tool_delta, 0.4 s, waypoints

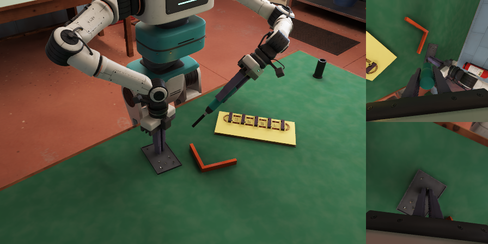R -74 839 873, 0 100 0, 62 0 78, 9. L 144 654 940, -67 71 -23, -41 -61 -67, 35. Base. Camera 854, 1 63 78, 100 -1 0

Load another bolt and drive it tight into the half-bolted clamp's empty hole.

R499499501499500500491 L500500500500500500490 B500500500
